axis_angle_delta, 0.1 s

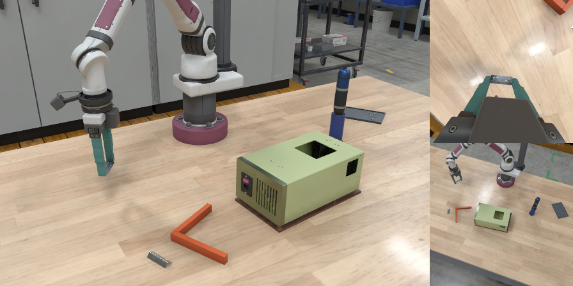R 226 -358 98, -4 3 -100, 82 -57 -5, 49. Camera 1120 -579 583, -78 44 -44, 49 87 0

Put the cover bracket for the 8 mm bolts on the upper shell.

position: 3.4 4.3 1.1; rotation: 0.18 -0.01 0.98 6.1; gripper: 4.1
